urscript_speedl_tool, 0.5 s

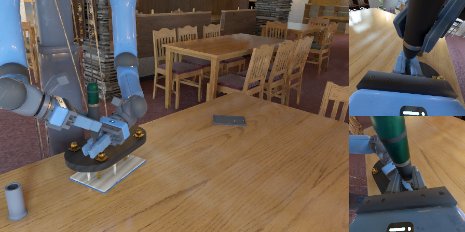R -208 356 793, 76 50 42, 47 3 -88, 30. L -220 433 775, -48 29 -83, -87 -2 50, 14. Base. Camera 573, 1 38 92, 100 -3 0

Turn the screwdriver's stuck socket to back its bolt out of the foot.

speedl(in_tool([0.002, 0.002, 0.001, 0.00, -0.03, 0.02]), a=5) # right
rq_move(255) # right
speedl(in_tool([-0.001, -0.004, 0.000, 0.13, 0.02, -0.06]), a=5) # left
rq_move(255) # left
set_base([0.000, 0.000, 0.000])
